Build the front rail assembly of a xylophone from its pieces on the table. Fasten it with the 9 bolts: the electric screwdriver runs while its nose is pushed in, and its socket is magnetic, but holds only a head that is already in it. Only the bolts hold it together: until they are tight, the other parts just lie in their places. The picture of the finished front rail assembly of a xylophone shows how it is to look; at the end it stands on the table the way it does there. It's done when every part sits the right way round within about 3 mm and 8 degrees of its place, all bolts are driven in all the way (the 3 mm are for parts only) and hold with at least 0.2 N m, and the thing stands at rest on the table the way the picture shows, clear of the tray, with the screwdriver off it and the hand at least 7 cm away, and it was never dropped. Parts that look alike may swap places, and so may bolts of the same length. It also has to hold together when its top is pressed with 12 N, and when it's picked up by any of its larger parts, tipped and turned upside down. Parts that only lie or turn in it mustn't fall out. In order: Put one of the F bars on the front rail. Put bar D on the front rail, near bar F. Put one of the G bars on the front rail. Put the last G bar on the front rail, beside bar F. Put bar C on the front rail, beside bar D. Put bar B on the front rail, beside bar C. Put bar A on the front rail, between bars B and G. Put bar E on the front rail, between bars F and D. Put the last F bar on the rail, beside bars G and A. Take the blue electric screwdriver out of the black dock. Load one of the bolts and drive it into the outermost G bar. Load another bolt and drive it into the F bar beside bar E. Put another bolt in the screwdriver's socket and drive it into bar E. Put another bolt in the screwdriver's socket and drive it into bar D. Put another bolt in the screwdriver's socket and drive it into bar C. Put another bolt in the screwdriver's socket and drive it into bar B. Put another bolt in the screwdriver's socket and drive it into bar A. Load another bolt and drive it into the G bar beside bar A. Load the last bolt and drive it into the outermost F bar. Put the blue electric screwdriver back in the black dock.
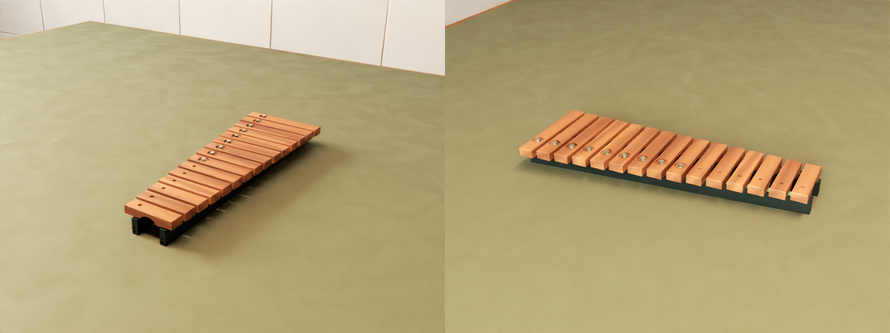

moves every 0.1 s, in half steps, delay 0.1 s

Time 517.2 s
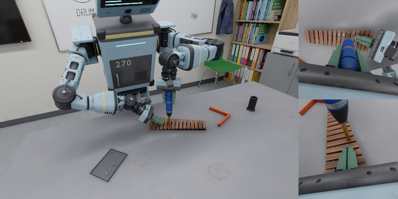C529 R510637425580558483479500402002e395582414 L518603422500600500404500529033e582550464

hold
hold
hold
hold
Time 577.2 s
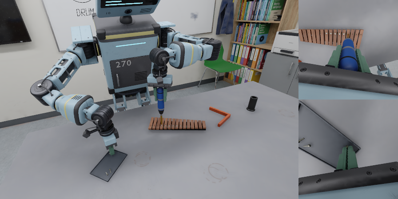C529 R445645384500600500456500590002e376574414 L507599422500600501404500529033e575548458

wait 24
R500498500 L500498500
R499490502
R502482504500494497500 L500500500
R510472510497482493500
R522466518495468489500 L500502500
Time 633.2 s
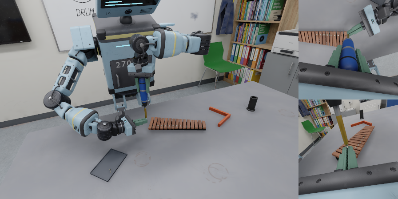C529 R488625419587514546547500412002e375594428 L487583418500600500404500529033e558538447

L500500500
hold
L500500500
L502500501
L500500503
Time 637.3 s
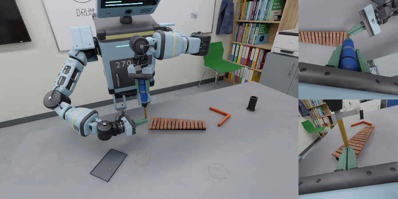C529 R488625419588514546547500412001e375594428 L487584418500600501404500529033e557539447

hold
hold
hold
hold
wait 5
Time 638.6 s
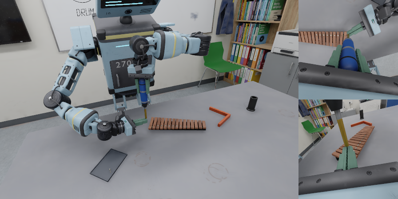C529 R487625419588514546547500412001e375594428 L487584418500600501404500529033e557539447

hold
hold
hold
hold
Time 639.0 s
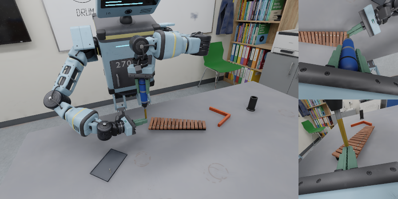C529 R487625419588514546547500412001e375594428 L487584418500600501404500529033e557539447

hold
hold
hold
hold
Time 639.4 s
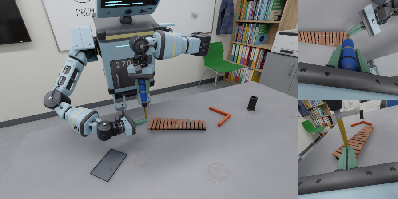C529 R487625419588514546547500412001e375594428 L487584418500600501404500529033e557539447

hold
hold
hold
hold
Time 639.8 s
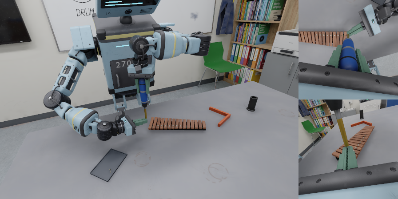C529 R487625419588514546547500412001e375594428 L487584418500600501404500529033e557539447

hold
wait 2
R500500500500500500514
hold
hold
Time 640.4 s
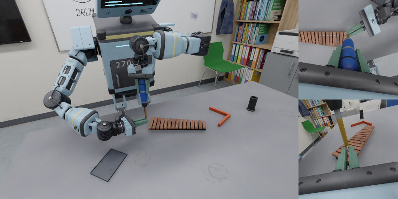C529 R487625419588514546547500412015e375594428 L487584418500600501404500529033e557539447

hold
hold
R497500498
R489498495
R479496485496500502500 L502498501
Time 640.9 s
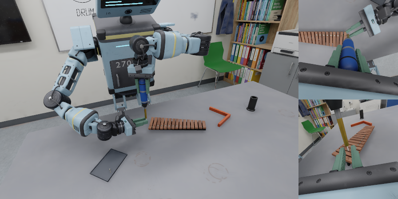C529 R487625418588514546547500412015e374593428 L487584418500600500404500529033e557539447

R469494475488498503500e481474489 L503500502
R460492459471492509500 L511504505
R457490444452488515500 L517508510
R456492428436482520500 L527514514
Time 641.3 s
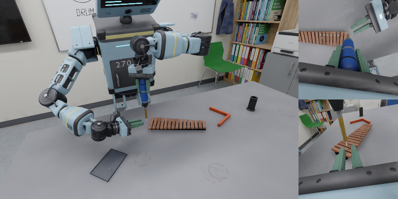C529 R480624411585525546550488414015e370585424 L488585419500600500404500529033e560540448

R453496419425474525500 L534518517e534506517
R451502410423466528500 L533522516
R450508409426460531497 L527524514
R448512411432456532507 L517524510
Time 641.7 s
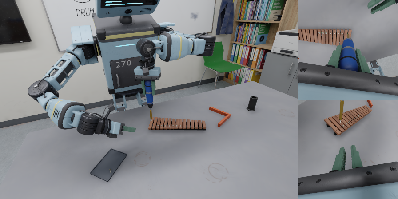C529 R470623393567563538571458443014e371572415 L495589422500600500404500529033e566542452

R450512409435452535500 L510524507
R450516412442448539500 L503518502
R450522415448444541497e552458469 L502512501
R454532420455444542506 L500504500
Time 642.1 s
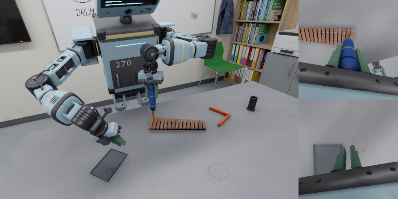C529 R458627374535591521594465494011e380562408 L497594423500600501404500529033e568545453

R458540425462446539500
R466546441471456533500
R475546460481468526500
R488538479489482515500
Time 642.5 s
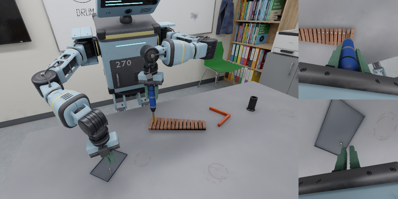C529 R450635359505600503594494534008e391561405 L497595423500600501404500529033e568545453

R497528493495494506500
R500516500
R502506501500500500500
hold
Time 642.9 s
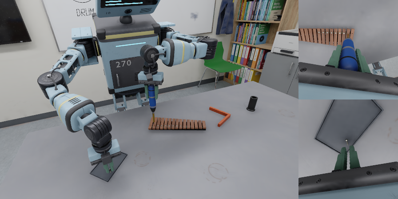C529 R449640357500600500592500539008e393562406 L497595423500600501404500529033e568545453

hold
R499500502
hold
hold
hold
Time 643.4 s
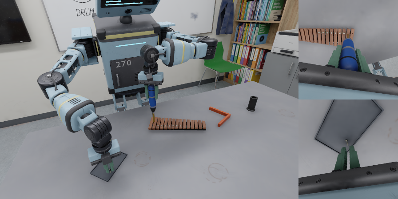C529 R449640357500600500592500539008e393562406 L497595423500600501404500529033e568545453

hold
hold
hold
hold
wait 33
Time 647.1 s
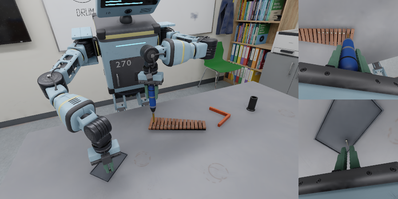C529 R449640357500600500592500539008e393562406 L497595423500600501404500529033e568545453

hold
hold
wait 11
R500500500497500498500 L500500500
R500502500491500496500 L500504500
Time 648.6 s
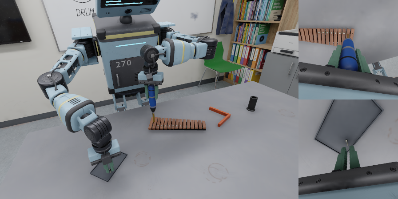C529 R449640357501600499592499539008e392562406 L497595423500600500404500529033e568545453

R497504500482500494500 L500508500
R498504503473500490500 L502510501
R498504503468500487500 L502508501
R498504503466500485500 L499506502
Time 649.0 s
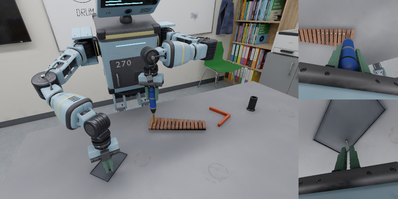C529 R449641357508598481592500539008e383563408 L497597423500600500404500529033e568546453

R499504504471500486500 L500502500
R500504503475500487500 L501500498
R499506502481500492500
R499510502489500495500 L502498501
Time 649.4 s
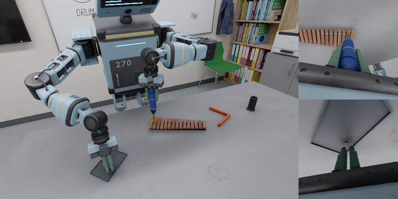C529 R448642358516591463592499539008e375564411 L497598423500600500404500529033e568547453

R500512500 L500498503
R500510500 L499498504
L496498502
R500502500499500502503
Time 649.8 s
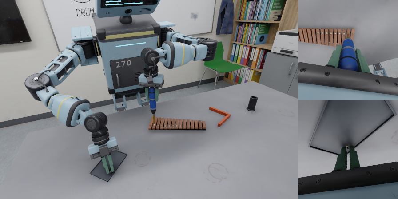C529 R448644358517591461592499539008e374566412 L497598424500600500404500529033e568547453

R500500500499500502503 L498500499
R500500500500500500503 L500500497
R500500500500500500496
R500500500 L501500498
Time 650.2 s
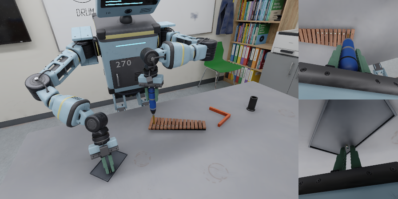C529 R448644358517590461592500539007e375566412 L497598423500600501404500529033e568547453

R500500503 L502500501
R498498506
R497500508506500502500
R497502508515500506500 L500498500
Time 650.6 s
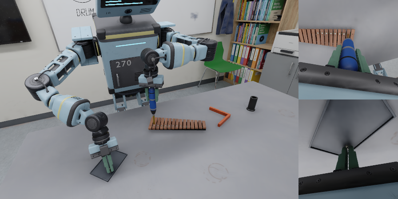C529 R448644359516591463592500539005e375565412 L497599424500600500404500529033e568547453

R498502506525500510500
R498504503534500515500
R498504503538500515500
R498502503537500514500
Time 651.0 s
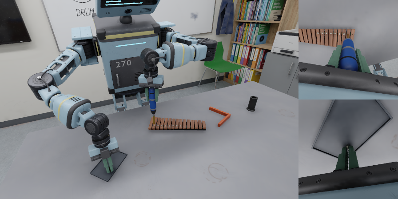C529 R447645360507599484592500539005e383564408 L497599423500600501404500529033e568547453

R500504503529500511500
R502502501519500508500
R500502500509500504500
R500502500503500502495
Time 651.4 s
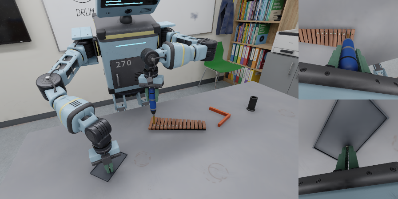C529 R448645360501600500592499539005e391564407 L497599423500600501404500529033e568547453

hold
hold
hold
hold
hold
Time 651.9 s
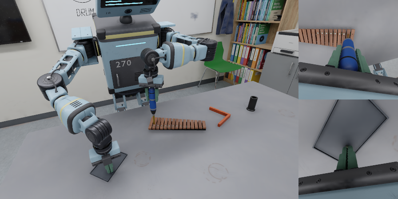C529 R448645360500600500592500539002e391564406 L497599424500600500404500529033e568547453

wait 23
R500500500
R500494500
R503484502501502496500 L500500500
R511472513502502484500
R520464527505504469500 L499502502
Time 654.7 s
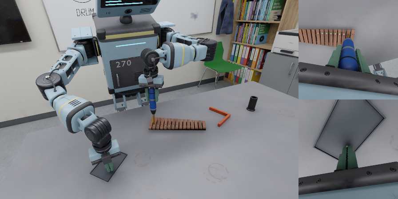C529 R449642362505600501592495538002e388563407 L497599423500600501404500529033e568547453

R534460545512508449500 L499502502
R545456560518514434500 L499502502
R553456570524522426500 L500502500
R556456573529528422500e425536549 L500502500
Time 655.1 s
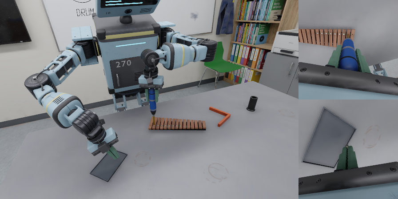C529 R458633374548587509584451525002e371567414 L497600424500600500404500529033e568548453

R555458574535534424500 L500500503
R553462573540540428500
R551472574545544434500 L499498502
R547478571549548439500 L496498499
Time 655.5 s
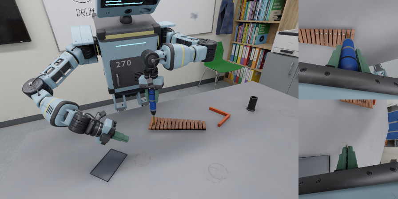C529 R469625390587548509549414485002e359578426 L497600424500600500404500529033e568548454

R547484568553554444500 L497498498
R545490564555556451500 L500498497
R542494565559556459500 L502498497
R539498563560556465500 L504500498
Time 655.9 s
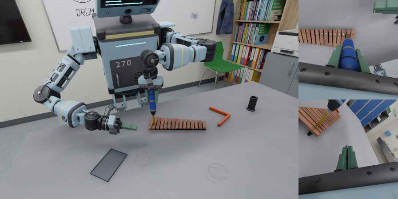C529 R478622404597515483502421439002e357595444 L497600423500600501404500529033e568548453

R537500561562558473500 L503500502
R534504562562558478500
R534506566564560487500 L500498503
R531508569566560494500 L498500503
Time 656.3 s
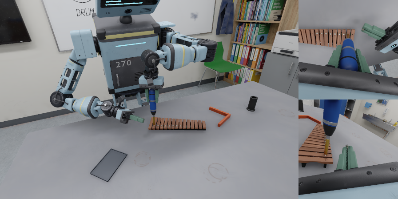C529 R486622417585517449459459419002e364610464 L497600424500600500404500529033e568548454

R530512571566558501500
R530516568564554507500 L497500500
R531520559555544510500 L500500497
R530524544545536510500
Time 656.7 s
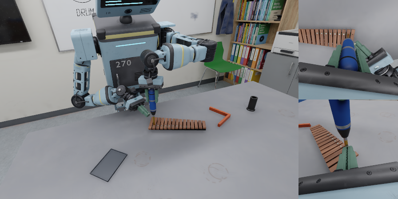C529 R492625432560547435429493430002e386621483 L497600424501600500404500529033e568548453

R527530517530524509500
R525532496515512506500 L500500500
R522532484506504502500
R517530480
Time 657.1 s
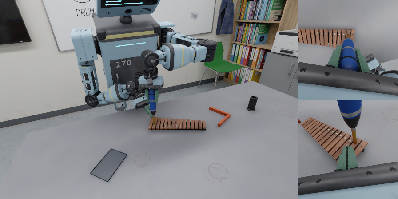C529 R498632433550559436421500438002e399623487 L497600424500600501404500529033e568548453

R512526484
R507520490500500500500
R504514495
R501510498
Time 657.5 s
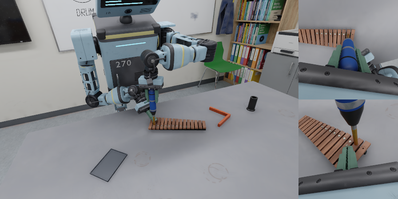C529 R499637430550559436421500439002e400623485 L497600424500600501404500529033e568548453

R500506500
R500508500
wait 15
L501502498
L501506498
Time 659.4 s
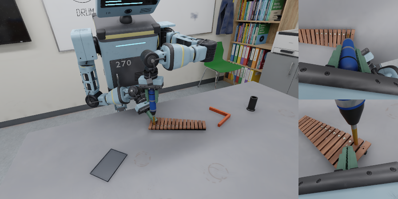C529 R500637430550558436421500439002e399623486 L497600424500600501404500529033e568548453

L500510500
L500512500
L500512500
L501512498
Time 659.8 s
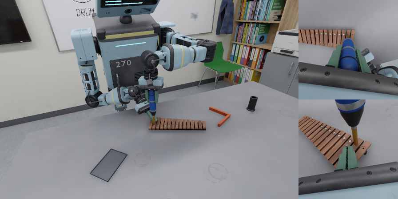C529 R500637430550558436421500439002e399623485 L497601424501600500404500529033e568549453

hold
hold
hold
L500510500
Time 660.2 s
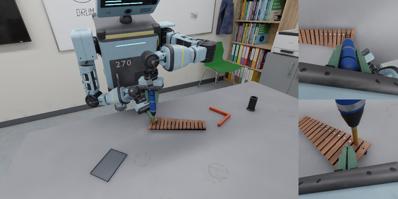C529 R500637430550558436421500439002e399623485 L497601424500600501404500529033e568549453

hold
L500510500
hold
L500510500
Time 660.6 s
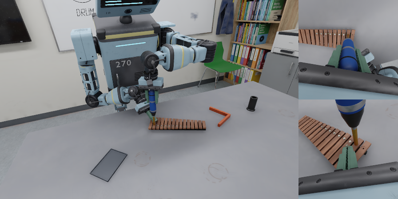C529 R500637430550558436421500439002e399623485 L497602424501600500404500529033e568549453

hold
L500510500
hold
L500510500
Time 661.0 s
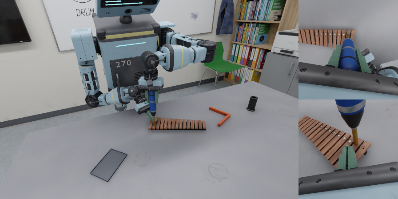C529 R500637430550558436421500439002e399623485 L497602424501600500404500529033e568549453

hold
L500510500
hold
L500512500
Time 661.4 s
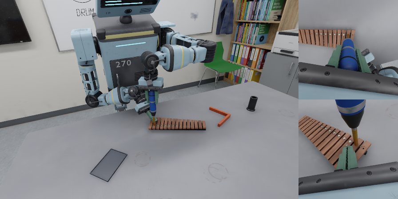C529 R500637430550558436421500439002e399623485 L497602424501600500404500529033e568549453

hold
hold
hold
hold
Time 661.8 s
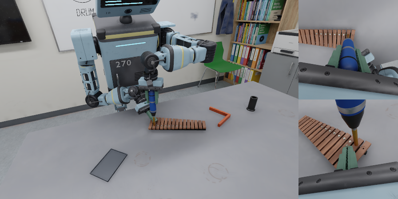C529 R500637430550558436421500439002e400623485 L497602424501600500404501529033e568549453

L501512498
hold
hold
hold
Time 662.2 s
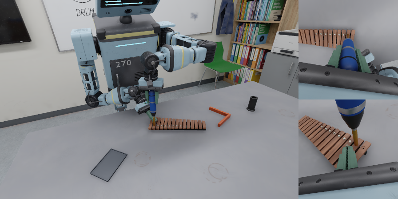C529 R500637430550558436421500439002e400623485 L497602424500600501404500529033e568549453

hold
hold
hold
L500512500
